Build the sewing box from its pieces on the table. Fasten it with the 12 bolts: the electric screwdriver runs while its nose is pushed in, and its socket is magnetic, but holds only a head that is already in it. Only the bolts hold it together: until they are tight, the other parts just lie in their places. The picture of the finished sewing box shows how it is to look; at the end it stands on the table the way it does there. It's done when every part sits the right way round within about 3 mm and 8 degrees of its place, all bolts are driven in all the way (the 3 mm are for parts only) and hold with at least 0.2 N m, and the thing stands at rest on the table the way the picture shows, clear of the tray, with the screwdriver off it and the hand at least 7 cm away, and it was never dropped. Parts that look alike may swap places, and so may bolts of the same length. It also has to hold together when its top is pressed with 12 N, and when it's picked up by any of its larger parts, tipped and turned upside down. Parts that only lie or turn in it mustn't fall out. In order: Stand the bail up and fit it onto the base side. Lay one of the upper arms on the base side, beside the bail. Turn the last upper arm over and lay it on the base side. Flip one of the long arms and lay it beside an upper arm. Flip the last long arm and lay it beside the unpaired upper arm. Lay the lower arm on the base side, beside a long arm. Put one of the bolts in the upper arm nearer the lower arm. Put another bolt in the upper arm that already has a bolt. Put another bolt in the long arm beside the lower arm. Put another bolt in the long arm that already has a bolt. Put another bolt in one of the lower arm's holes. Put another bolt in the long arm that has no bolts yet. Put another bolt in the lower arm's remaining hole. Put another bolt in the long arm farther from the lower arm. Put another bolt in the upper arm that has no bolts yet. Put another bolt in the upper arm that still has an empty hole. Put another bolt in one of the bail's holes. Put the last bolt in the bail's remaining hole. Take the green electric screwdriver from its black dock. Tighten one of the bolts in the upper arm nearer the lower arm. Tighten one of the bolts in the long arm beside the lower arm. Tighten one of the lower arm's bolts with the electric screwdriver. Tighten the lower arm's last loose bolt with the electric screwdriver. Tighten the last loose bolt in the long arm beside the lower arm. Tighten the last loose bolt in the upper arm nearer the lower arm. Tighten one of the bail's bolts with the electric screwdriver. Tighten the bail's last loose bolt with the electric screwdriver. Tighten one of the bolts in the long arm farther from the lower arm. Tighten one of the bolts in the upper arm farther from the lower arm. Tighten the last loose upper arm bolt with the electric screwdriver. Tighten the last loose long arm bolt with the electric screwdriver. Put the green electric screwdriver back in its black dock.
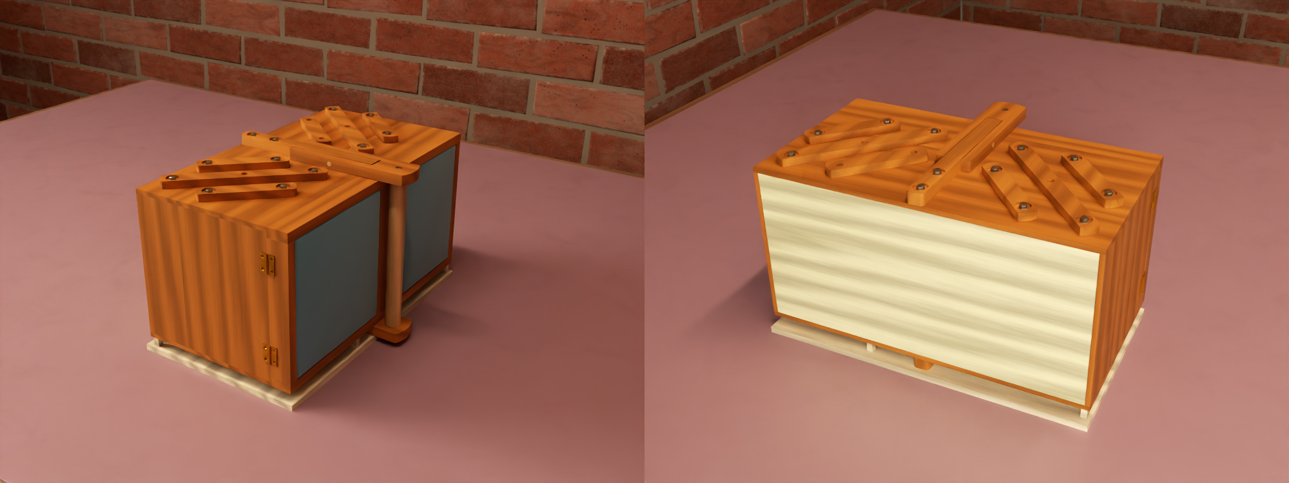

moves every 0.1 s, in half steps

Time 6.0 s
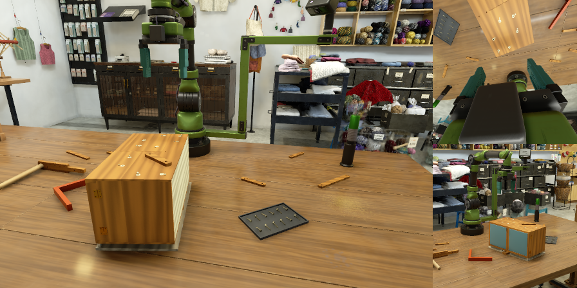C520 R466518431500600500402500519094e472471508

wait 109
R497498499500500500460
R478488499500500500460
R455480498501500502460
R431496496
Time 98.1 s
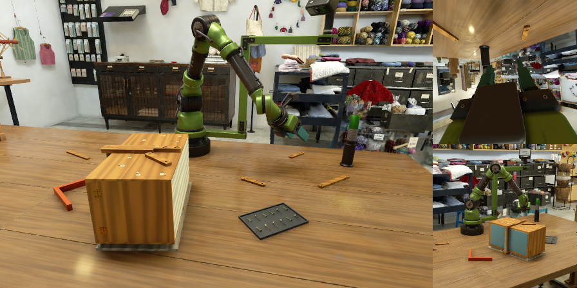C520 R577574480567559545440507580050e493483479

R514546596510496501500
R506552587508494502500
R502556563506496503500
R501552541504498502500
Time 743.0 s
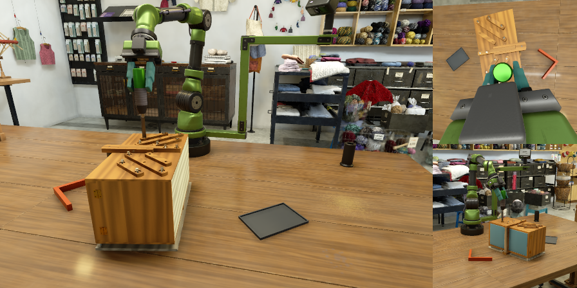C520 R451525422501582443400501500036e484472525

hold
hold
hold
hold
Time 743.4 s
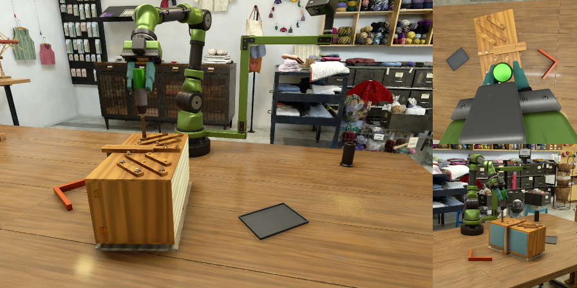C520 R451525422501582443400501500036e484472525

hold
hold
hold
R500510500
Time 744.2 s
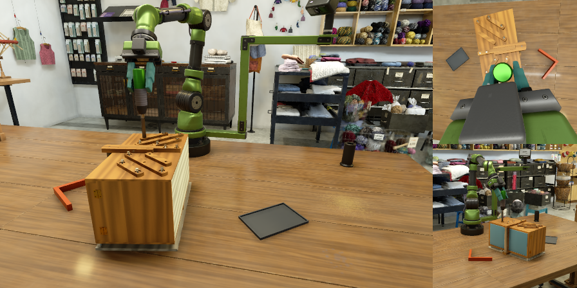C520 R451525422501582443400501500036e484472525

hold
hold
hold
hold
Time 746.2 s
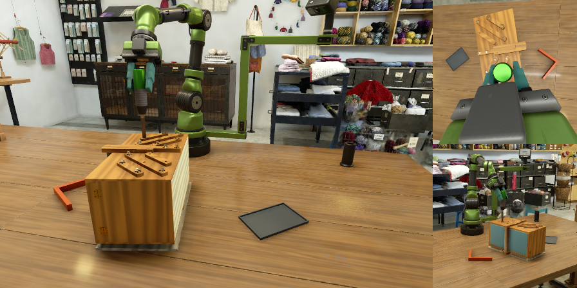C520 R451525422501582443400501500036e484472525

hold
hold
hold
hold
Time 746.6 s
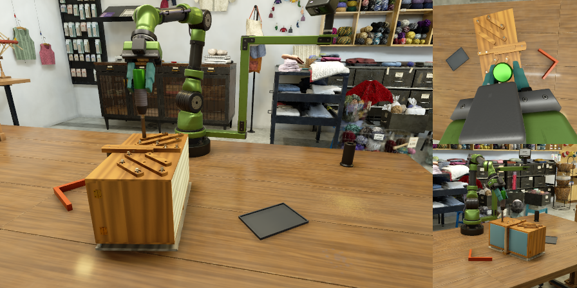C520 R451525422501582443400501500036e484472525

hold
hold
hold
R500504500
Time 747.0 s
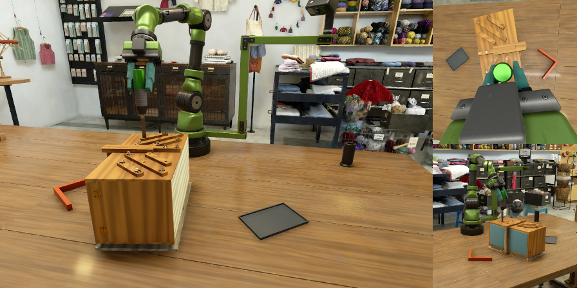C520 R451525422501582443400501500036e484472525

R500494500
R501486502
R500482500
R499472494
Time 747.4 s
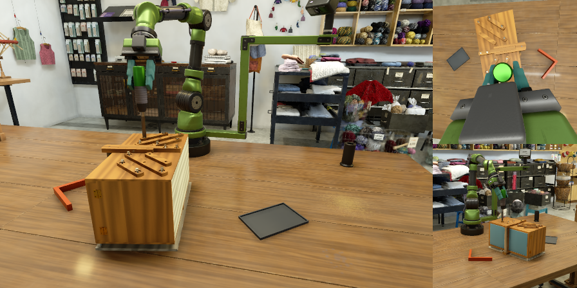C520 R451523422501582443400501500036e484472525

R500464479500502500500
R500460463
R500470452
R500488452
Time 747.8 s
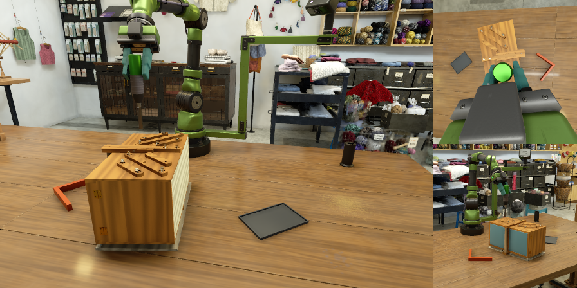C520 R451516417500583444400501500036e480471519

R501506465
R501512481
hold
hold
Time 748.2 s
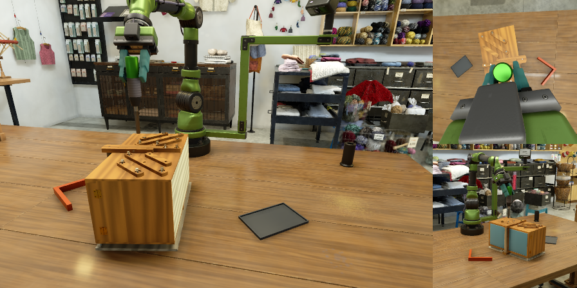C520 R451517410500582443400501500036e476471516

hold
R500500500
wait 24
R500504500
R503514501
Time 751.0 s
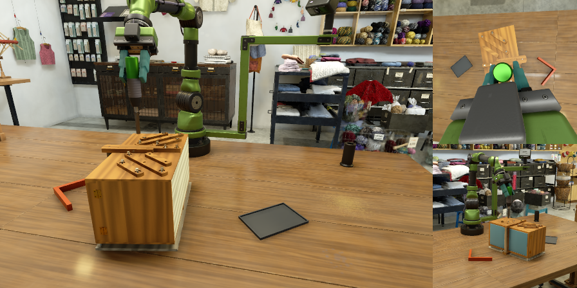C520 R451518410500582443400501500036e476471516

R503520501
R503516501
R500510500
R500508500
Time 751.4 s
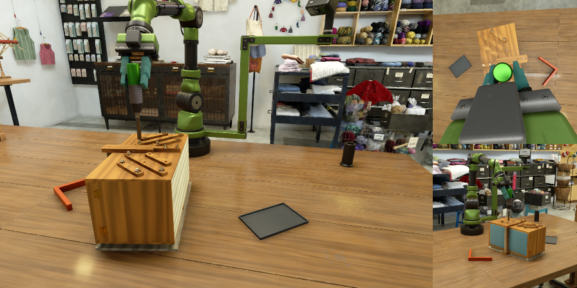C520 R451521410500582443400501500036e476471516

R498504501
R498502501
R497502499
R497502499
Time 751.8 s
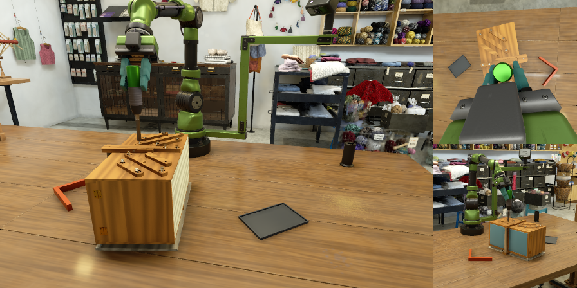C520 R451522410500582443400501500036e476471516

R498502501
R498502501
R498504501
R500508500
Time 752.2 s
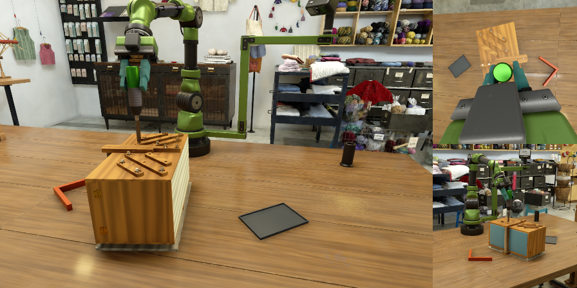C520 R451523410501582443400501500036e476471516

R500510500
R500510500
hold
R500508500
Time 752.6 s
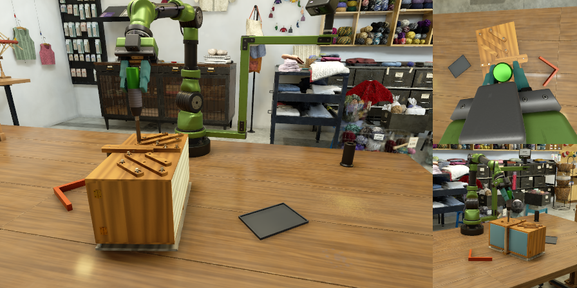C520 R451523410501582443400501500036e476471516

hold
hold
hold
hold
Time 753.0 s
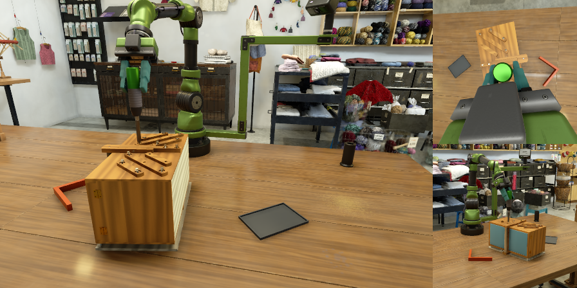C520 R451523410501582443400501500036e476471516

hold
hold
hold
hold
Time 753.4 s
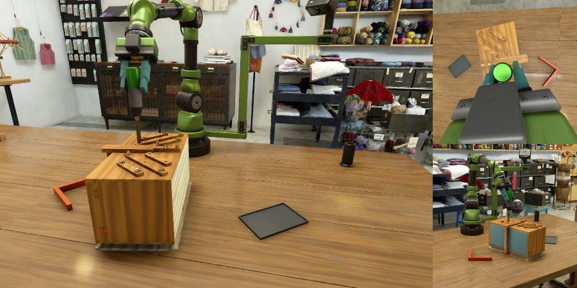C520 R451524410501582443400501500036e476471516

R500508500
hold
R500508500
hold
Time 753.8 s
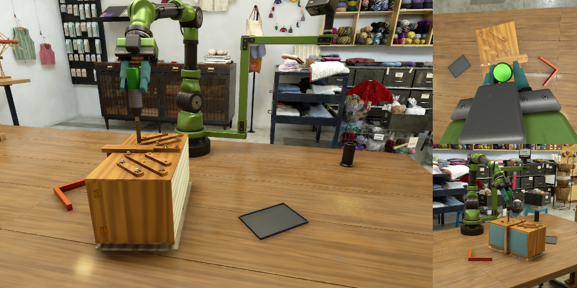C520 R451524410501582443400501500036e476471516

R500508500
hold
R500508500
hold
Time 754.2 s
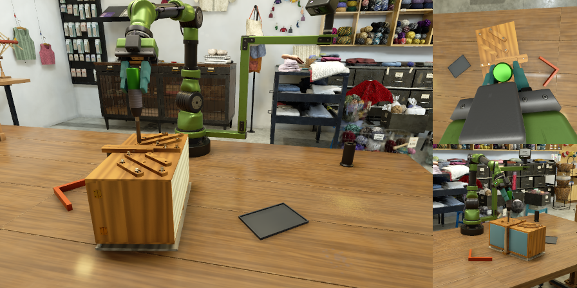C520 R451524410501582443400501500036e476471516

R500508500
R500510500
hold
hold
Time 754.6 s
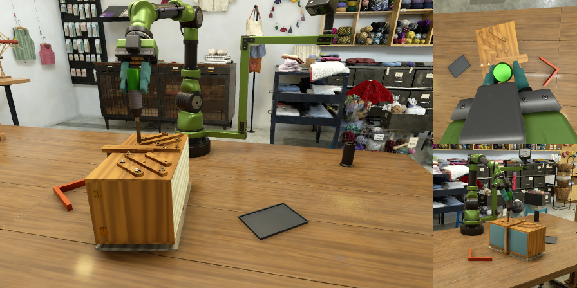C520 R451524410501582443400501500036e476471516

hold
hold
hold
hold
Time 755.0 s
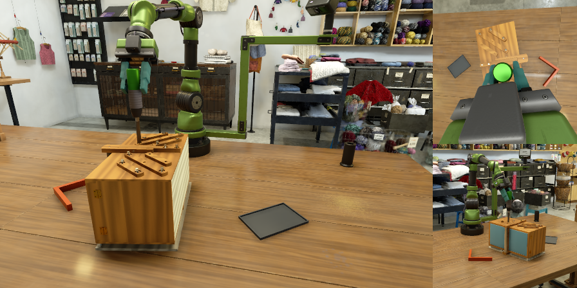C520 R451524410501582443400501500036e476471516

hold
hold
R500510500
R500512500
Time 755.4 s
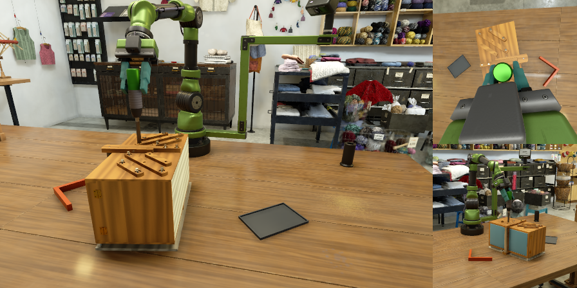C520 R451524410501582443400501500036e476471516

hold
hold
hold
hold
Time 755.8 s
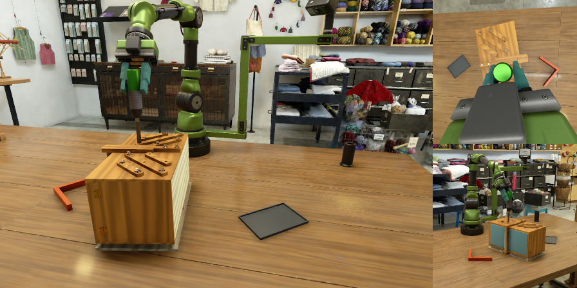C520 R451525410501582443400501500036e476471516

hold
hold
R500510500
hold
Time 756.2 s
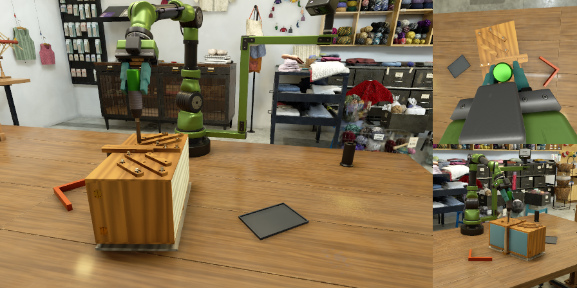C520 R451525410501582443400501500036e476471516

hold
hold
hold
hold
